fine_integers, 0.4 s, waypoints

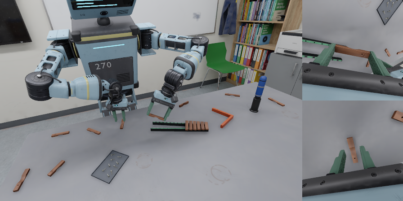R 320 -26 55, 0 -1 -100, -30 -95 0, 36. L 459 151 118, 2 -47 -88, -26 -85 45, 82. Base. Camera 1097 -61 585, -84 25 -49, 32 95 -7
31980,-2638,5509,30995,-4782,62,3617,45855,15128,11800,26340,-3453,1178,8188,0,0,0

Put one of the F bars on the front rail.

31986,-2636,5478,31021,-4774,42,3617,46119,19674,11515,28064,2915,-142,7319,1,2,1
